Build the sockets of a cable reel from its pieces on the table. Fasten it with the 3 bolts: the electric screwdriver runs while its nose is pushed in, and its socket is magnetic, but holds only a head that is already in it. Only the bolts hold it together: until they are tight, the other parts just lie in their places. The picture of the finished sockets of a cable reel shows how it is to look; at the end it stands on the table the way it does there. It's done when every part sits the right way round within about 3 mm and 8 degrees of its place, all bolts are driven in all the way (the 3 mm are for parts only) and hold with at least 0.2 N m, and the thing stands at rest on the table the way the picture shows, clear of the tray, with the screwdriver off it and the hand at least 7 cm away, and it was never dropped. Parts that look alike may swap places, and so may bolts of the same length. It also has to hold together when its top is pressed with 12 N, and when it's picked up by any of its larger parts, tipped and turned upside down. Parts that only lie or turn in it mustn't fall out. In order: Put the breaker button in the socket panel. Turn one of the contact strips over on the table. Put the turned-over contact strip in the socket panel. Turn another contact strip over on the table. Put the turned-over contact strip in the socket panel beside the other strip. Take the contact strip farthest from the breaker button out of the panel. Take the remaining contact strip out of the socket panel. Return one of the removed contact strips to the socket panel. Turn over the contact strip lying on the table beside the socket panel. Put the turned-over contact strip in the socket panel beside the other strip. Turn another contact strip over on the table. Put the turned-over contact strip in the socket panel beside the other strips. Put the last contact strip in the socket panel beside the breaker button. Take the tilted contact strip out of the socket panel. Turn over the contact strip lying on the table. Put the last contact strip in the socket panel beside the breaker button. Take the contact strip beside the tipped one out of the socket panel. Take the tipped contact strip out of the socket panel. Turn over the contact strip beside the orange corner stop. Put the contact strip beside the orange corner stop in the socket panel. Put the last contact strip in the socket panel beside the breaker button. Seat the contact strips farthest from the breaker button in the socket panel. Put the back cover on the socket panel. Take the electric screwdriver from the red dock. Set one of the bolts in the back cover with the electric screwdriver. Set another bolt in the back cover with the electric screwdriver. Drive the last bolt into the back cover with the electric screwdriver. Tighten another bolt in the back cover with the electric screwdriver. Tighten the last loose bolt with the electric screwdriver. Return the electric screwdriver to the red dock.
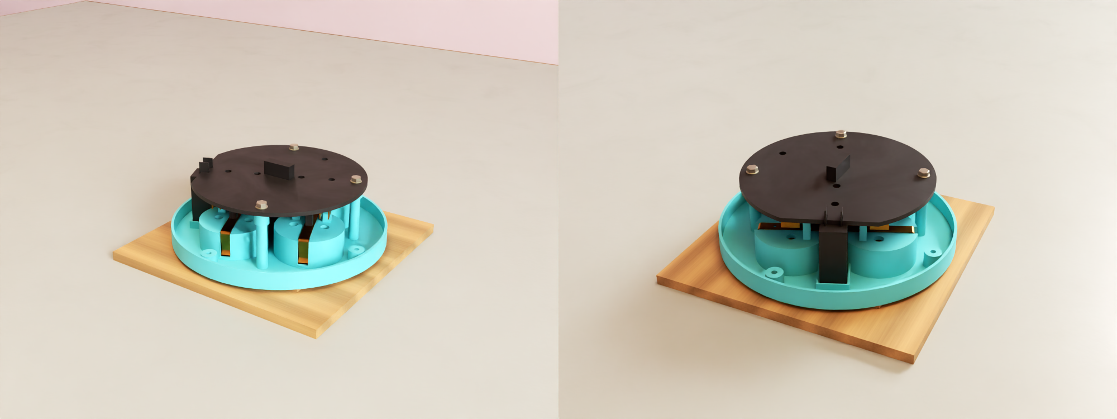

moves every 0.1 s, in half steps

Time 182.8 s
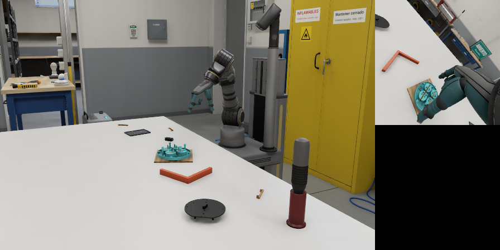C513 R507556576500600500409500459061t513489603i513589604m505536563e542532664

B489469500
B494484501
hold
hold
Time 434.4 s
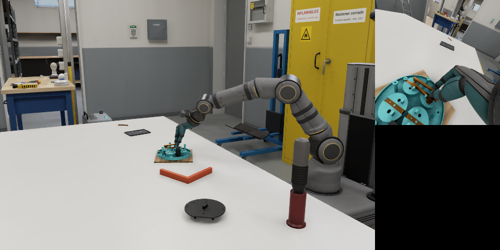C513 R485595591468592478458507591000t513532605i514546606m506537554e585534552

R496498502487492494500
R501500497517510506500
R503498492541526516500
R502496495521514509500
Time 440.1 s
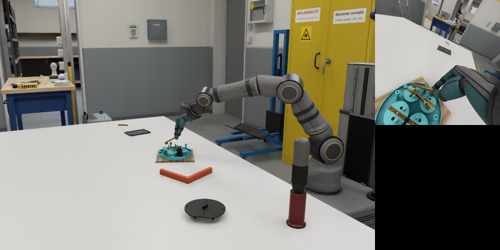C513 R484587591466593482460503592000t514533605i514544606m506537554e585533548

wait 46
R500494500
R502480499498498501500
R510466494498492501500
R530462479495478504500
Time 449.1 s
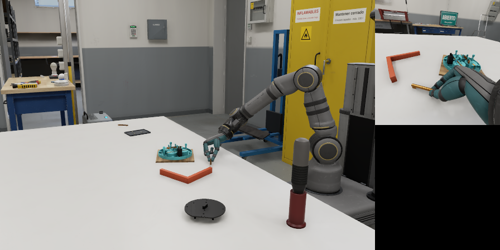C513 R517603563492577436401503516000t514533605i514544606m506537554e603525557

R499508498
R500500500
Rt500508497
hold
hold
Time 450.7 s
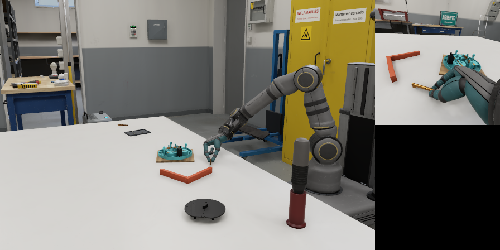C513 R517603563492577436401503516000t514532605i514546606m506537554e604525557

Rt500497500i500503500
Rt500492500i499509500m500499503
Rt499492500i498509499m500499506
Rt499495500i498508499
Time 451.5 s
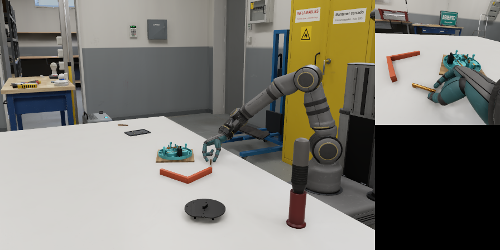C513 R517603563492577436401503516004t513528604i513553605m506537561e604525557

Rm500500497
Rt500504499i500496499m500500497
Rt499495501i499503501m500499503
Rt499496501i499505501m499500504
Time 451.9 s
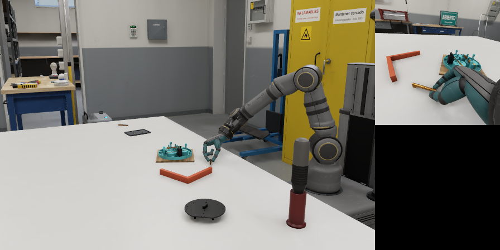C513 R517603563492577436401503516000t513530604i513550604m506536560e604525557

Rt500501500i500499500m499500502
Rt500496501i500501501m500501502
R498494501t500495501
R498480501t500495501m500500501
R497466499t500498500
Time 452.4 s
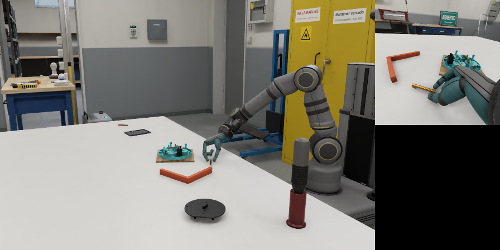C513 R517602563492577436401503516006t513526605i513552605m505537562e604525557

R499460498
R499464498t500501500
hold
hold
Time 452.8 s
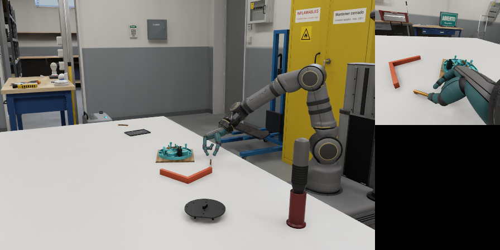C513 R517596563492577436401503516006t513526605i513552605m505536562e607524556

hold
hold
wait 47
R500488500
R500472500
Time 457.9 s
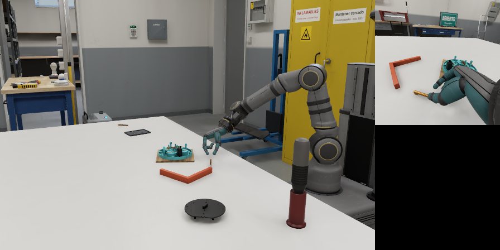C513 R517596563492577436401503516006t513526605i513552605m505536562e607524556

R500452500
R499438503
R499438503
R499448503
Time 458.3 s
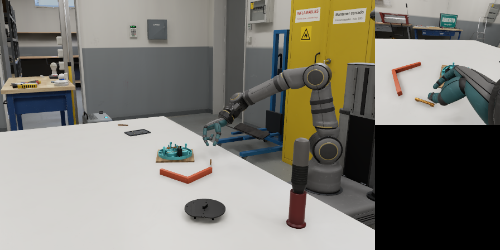C513 R517586563492577436401503516006t513526605i513552605m505536562e611523555

R499466503
hold
hold
R500498500
hold
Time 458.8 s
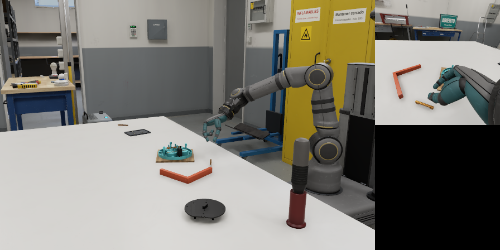C513 R517583564492577436401503516006t513526605i513552605m505536562e613523555

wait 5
Rt500497501i499504501
Rt500488502i499513502
Rt500478502i499527501
Rt500469498i499529498
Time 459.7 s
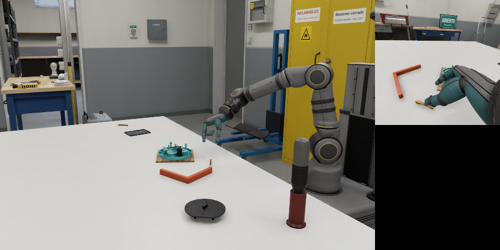C513 R517583564492577436401503516032t513510607i512573608m505536562e613523555

Rt500476497i500516498
Rt500484497i501511497
hold
hold
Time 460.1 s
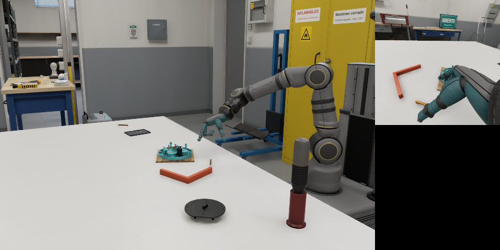C513 R517583564492577436401503516059t513490603i513586605m505536562e613523555

hold
hold
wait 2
R494500502504504498500t500509501i500495501
R486498508507512495500t500512497i500490496
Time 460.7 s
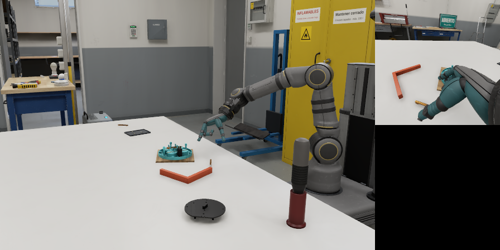C513 R517583564491577437402503517053t513494604i513584606m505536562e613523555

R474498517513524488500t500515491i500488491
R462498528517540484500t500513487i500491488
R451498539522550480500t500510490i500491489
R443498545526558479500t501510494i501490494
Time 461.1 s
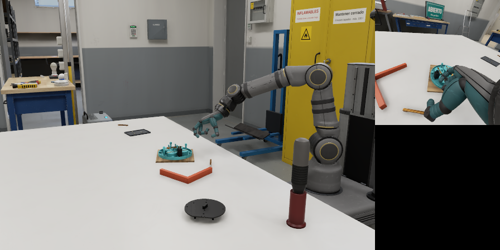C513 R511583569487584447408510539029t513511592i513568593m505536562e612523554

R439496546528560478500t501510498i501490498
R436496545530562479500t501511499i501490499
R435496546530562479500t500505500i500499499
R435496548530562479500t500505498i501493497m500500498
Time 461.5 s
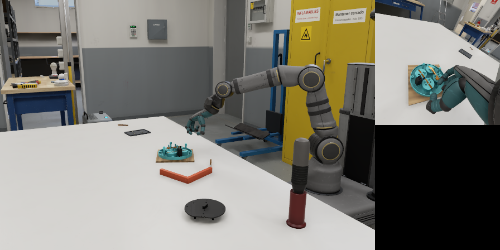C513 R501583577484593467429512569015t514521591i514560591m505536562e605524553

R435498548530564477500t501512495i503487494m500500497
R437502547531564476500t502519491i504480490
R443514540530560477500t502517492i503484492m500500497
R454530531528554480500t502511496i501491498m500500497
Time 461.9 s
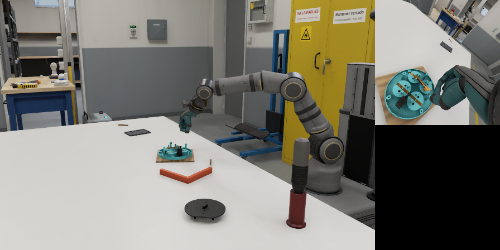C513 R491584586488599488458506591000t515535585i517545585m505536558e588531549

R470542521522542485500t500490505i498510507m500500503
R482542509516528491500
R493532505509516494500m500500504
Rt499496502
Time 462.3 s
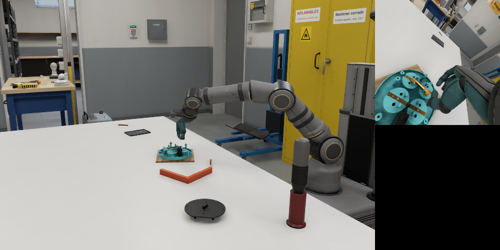C513 R488590588493600498474500597007t515526590i515554592m505536562e578539546

hold
R500502500
hold
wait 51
R498508501499496503500
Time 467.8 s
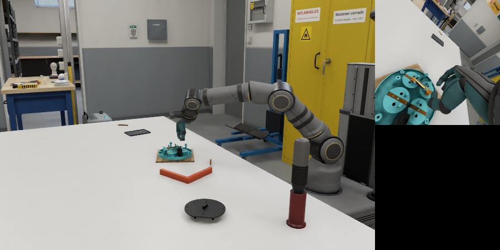C513 R488591588493600498474500597008t514525591i515555592m505536562e577540545

R499520503499490507500
R499528503499486509500
R501528502499486509500
R501526502
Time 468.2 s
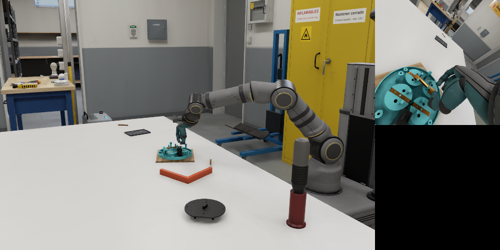C513 R488595588489599497467499595008t514525591i515555592m505536562e579538545

R500520500
R500518500498498501500
R500516500
R500512500
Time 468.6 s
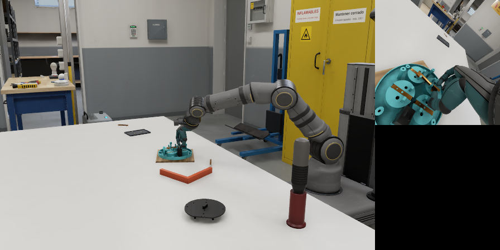C513 R488598588489599496466500594008t514525591i515555592m505536562e579538545

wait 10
R500500500
R500502500
hold
hold
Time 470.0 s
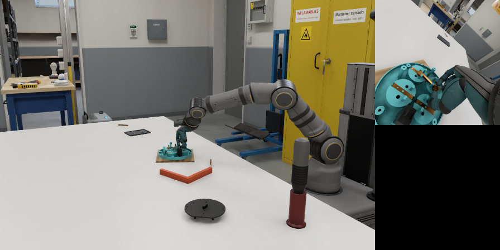C513 R488599588489599496466500594008t514525591i515555592m505536562e579538545

R500502500
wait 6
Ri499500500
hold
hold
hold
Ri500499500
hold
hold
hold
hold
Rt500499500
Ri499500501
hold
Ri499501501
hold
hold
hold
hold
Ri499501500
hold
hold
hold
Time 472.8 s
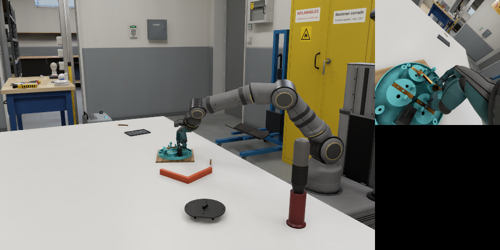C513 R488599588489599496466500594009t514524591i515554592m505536562e579538545

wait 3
Rt500501500i500499500
Rt500503499i500497499m500500499
Rt501505498i501495498m500500497
hold
Ri500498499m500500497
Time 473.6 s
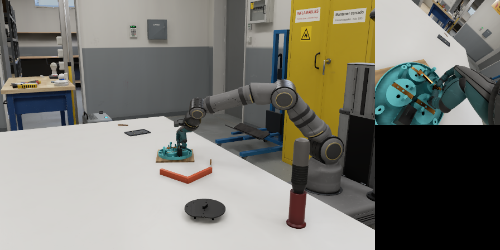C513 R488599588489599496466500594002t515528589i515550590m505536559e579538545

Rt500502500i500498500m500500497
R498500501t500501500i500499500
R498502501t500501500m500500497
Rt500502500i500498500
R500502500m500501498
hold
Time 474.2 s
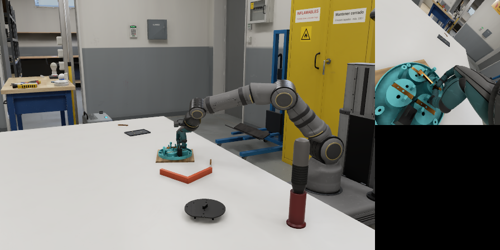C513 R488599588488599496466500594001t515530589i515549591m505537555e579538545

Rt500503499i500497499
Rt500504499
Rm500500499
R500500500i501496499
Rm500501499
Rt500503499
Rm500500499
hold
Ri500496498
Re497504486
hold
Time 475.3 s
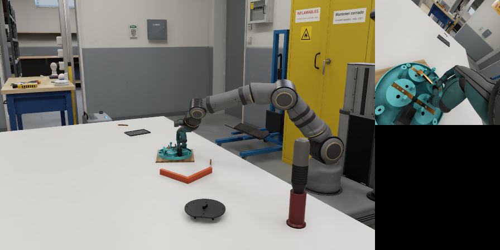C513 R488599588488599496466500594000t515530589i515549591m505538553e579538545

hold
Rt500502500i501497498m500500501
hold
Rm500500502
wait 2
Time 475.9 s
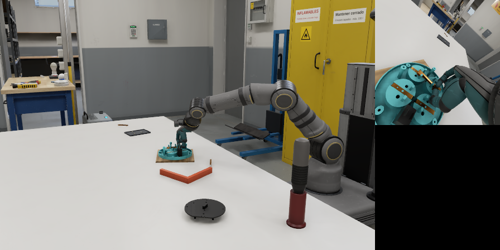C513 R488599588488599496466500594001t516530590i516549591m505538555e579538544

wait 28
Rt501502500
hold
hold
Rt500502499
Ri500497499
hold
hold
hold
hold
hold
R498500501
R499498503
R497494503
R499490503t500503500
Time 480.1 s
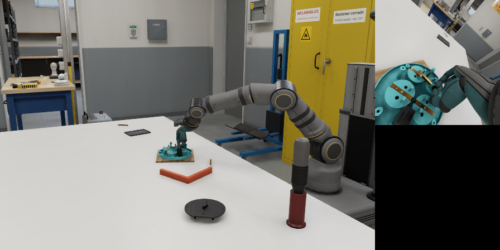C513 R488598588489599496466500594000t515530589i515548591m505538555e579538544

R498488501
R500484500t500504499i501497499
R500484500i501497499m500500499
R500482500
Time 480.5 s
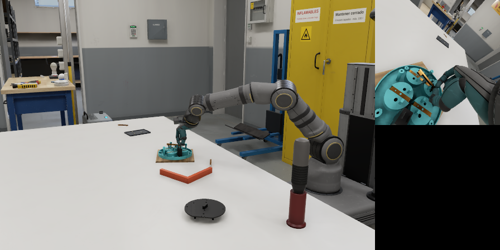C513 R488596588489599496466500594000t515532590i516547591m505538554e579538544

R500484500i500496499
R500486500t500504498m500500499
R500488500
Ri501496498
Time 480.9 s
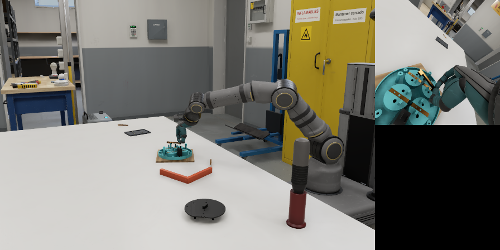C513 R488594588489599496466500594000t515532590i516547592m505538553e580537544

hold
hold
hold
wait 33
R501490502
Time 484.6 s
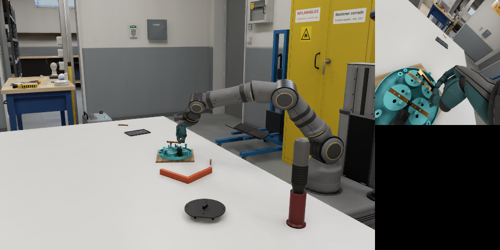C513 R488594588489599496466500594000t515532590i516546592m505538553e580537544

R501480502
R508472514
R519474531
R528482549
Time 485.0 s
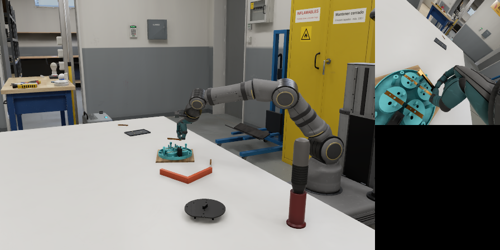C513 R489590590489599496466500594000t515532590i516546592m505538553e581536545

R537490558
R539494564
R542496567
R540496568
